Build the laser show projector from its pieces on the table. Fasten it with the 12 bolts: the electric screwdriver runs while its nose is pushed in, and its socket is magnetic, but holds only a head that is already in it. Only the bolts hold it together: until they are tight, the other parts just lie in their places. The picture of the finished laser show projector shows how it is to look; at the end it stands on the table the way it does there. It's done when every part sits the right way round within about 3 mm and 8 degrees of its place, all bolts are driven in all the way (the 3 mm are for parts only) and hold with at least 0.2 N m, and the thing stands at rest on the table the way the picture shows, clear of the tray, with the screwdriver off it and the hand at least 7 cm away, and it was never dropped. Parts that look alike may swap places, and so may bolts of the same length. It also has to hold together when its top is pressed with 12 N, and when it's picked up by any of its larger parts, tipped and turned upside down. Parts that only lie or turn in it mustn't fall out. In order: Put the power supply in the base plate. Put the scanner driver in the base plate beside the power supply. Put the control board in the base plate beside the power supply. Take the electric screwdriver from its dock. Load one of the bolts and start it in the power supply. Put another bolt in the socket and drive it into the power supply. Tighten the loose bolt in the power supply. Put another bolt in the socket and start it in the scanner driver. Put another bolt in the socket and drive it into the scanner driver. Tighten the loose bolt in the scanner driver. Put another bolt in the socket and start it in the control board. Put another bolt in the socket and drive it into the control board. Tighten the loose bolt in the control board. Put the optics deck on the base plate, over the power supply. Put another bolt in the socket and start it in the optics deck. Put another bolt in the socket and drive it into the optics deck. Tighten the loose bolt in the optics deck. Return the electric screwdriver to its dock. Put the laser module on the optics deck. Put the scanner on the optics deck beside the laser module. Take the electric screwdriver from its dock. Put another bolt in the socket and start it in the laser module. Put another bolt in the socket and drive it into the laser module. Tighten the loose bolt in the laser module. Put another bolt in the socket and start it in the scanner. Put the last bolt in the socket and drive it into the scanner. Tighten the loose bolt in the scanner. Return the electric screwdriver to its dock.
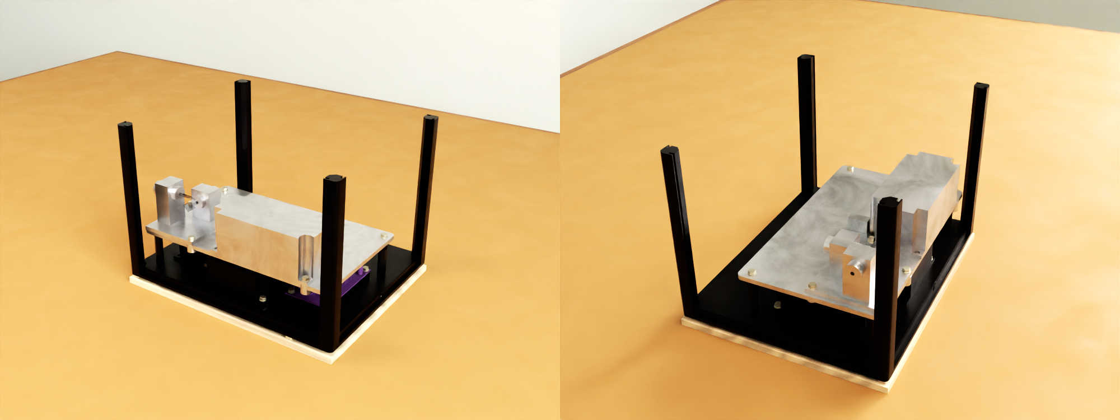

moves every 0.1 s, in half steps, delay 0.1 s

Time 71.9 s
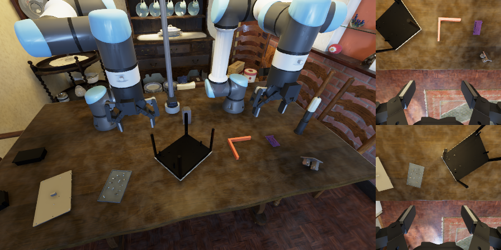C541 R460589348500600500598500521085 L566584361500600500598500521085

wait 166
R497502500
R485506503500504500500
R467514506500510500500
R444522512500516500500
R425530514500520500500
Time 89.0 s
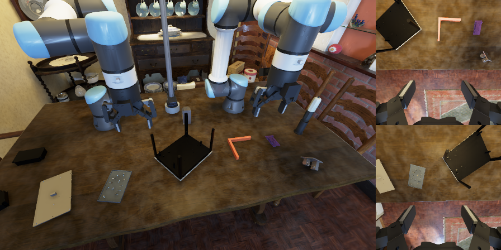C541 R455592349500600501599500516085 L566584361500600500598500521085

R411536518500522500500
R405540519500524500500
R404540520499526502500
R407538520499526502500
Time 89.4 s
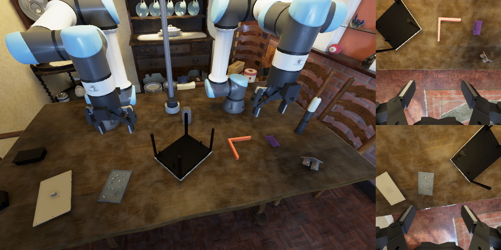C541 R436600353501600501600499499085 L566584361500600500598500521085

R407538520499526502500
R405538519500526503500
R407538517500526503500
R408540519499526502500
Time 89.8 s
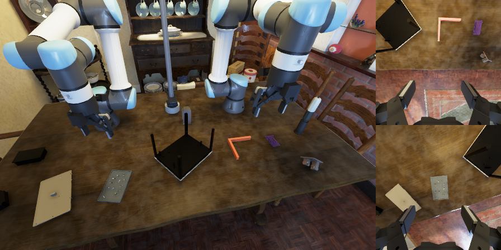C541 R416608357501600501598500479085 L566584361500600500598500521085

R405540519499526502500
R407538520502524501500
R407536520502524501500
R404538520500526503500
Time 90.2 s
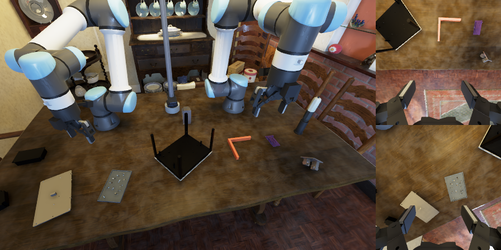C541 R395617362501600501592499461085 L566584361500600500598500521085

R407538520500526503500
R405540519500526503500
R407538517500524503500
R407538517500524503500
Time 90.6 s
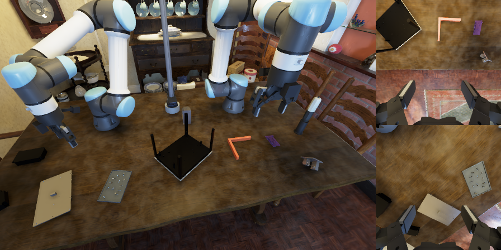C541 R375626366501600501583499444085 L566584361500600500598500521085

R407540520499526502500
R407542520499526502500
R405540519500526503500
R403540519500526503500
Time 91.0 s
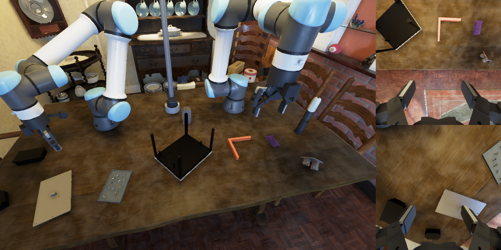C541 R355634370502600500571499429085 L566584361500600500598500521085

R403540519500526503500
R404540518500526503500
R405540519500524503500
R405540519500524503500
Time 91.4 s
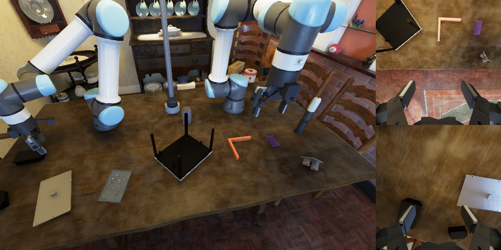C541 R334643375502600500555499417085 L566584361500600500598500521085

R405540519500526503500
R405538516500526503500
R408538516500524503500
R418534516500522503500
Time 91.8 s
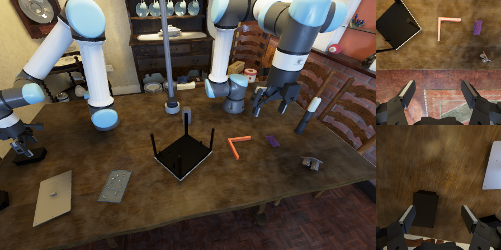C541 R314652379501600500538499408085 L566584361500600500598500521085

R439524512500516503500
R459514506500510503500
R479508501
R494502501
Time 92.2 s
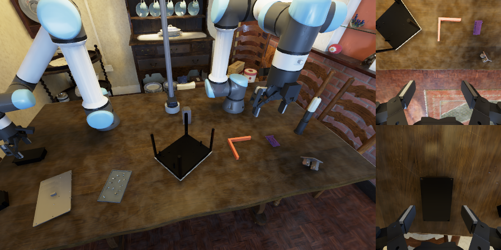C541 R302657381501600500528500404085 L566584361500600500598500521085

hold
hold
hold
hold
hold
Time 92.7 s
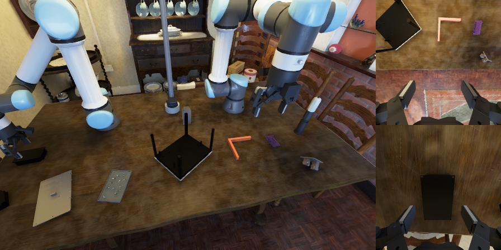C541 R302657381500600500528500404085 L566584361500600500598500521085

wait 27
R500504500
R500510500
R499520502
R500528503
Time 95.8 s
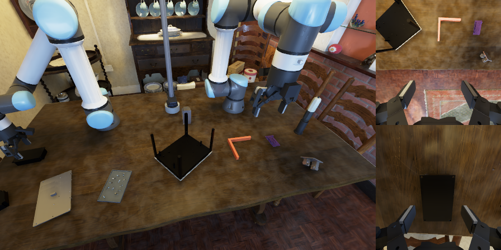C541 R302659381500600500528500404085 L566584361500600500598500521085

R500532503
R500528500
R500520500500502500500
R502512501
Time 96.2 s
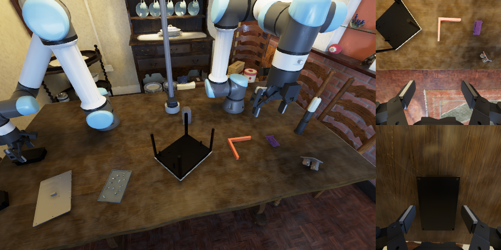C541 R302665382500600500528500404085 L566584361500600500598500521085

hold
hold
R498500499
R498500499500500500460
R500500500500500500460
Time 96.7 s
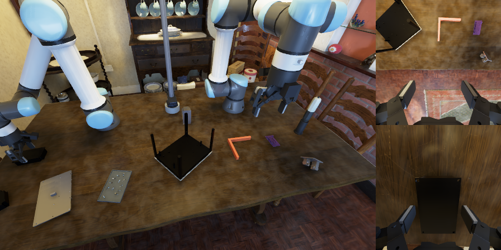C541 R302665382500600500527500404085 L566584361500600500598500521085

R500500500500500500460
R500500500500500500490
R500498500500500500490
R500490500500500500490
R500476500
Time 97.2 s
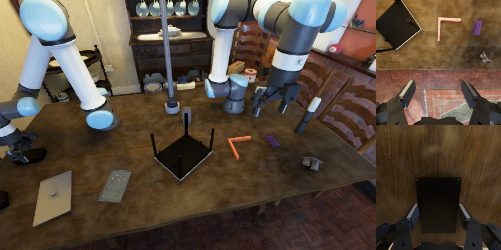C541 R302665382500600500527500404071 L566584361500600500598500521085

R500454500
R500440500
R500444500
R499460502
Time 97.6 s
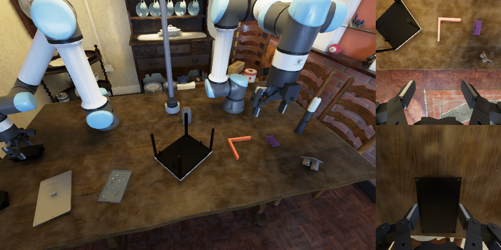C541 R302656382500600500527500404071 L566584361500600500598500521085

R499480502
hold
hold
hold
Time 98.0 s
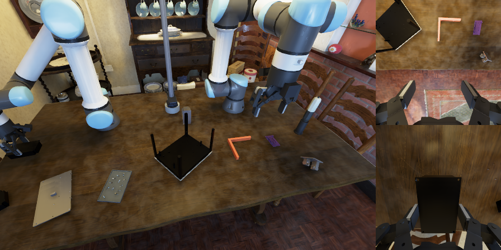C541 R302653382500600500527500404071 L566584361500600500598500521085

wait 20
R504494498 L497500500
R518492497504500495500 L489502501496504502500
R535486495507500488500 L476504504492508504500
R556480494511498480500 L459506506487510507500
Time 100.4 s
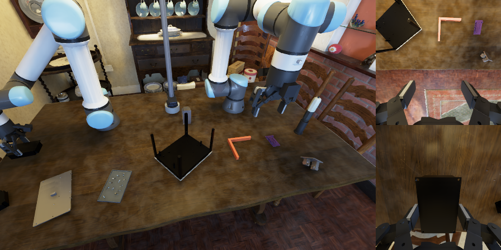C541 R305652381503600502527501404071 L564585361499600498598501519085

R579476491514498473500 L445510507484514510500
R587472491517500470500 L438510510481516511500
R593472490519500467500 L434510511478518511500
R594470491518500465500 L433510510477518512500
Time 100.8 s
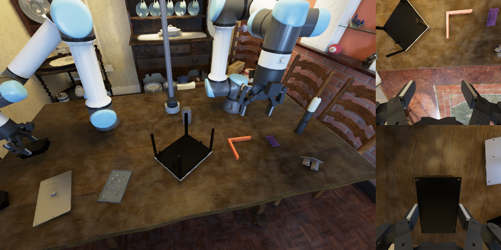C541 R321648380521597513529506404071 L552587363492599487599510508085

R597470491519500464500 L430512510479520514500
R596470490518500465500 L431510509480518512500
R594472491518498465500 L434510509478518511500
R597472491519500464500 L434510509479518514500
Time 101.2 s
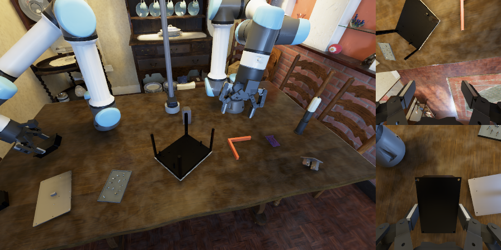C541 R342642378544586525531512406071 L537589365481595474598518492085

R597470491519500464500 L433510510479518514500
R596470490518500465500 L433510510479518514500
R596472490519500467500 L432510512479520514500
R596472490520500465500 L432510512477520512500
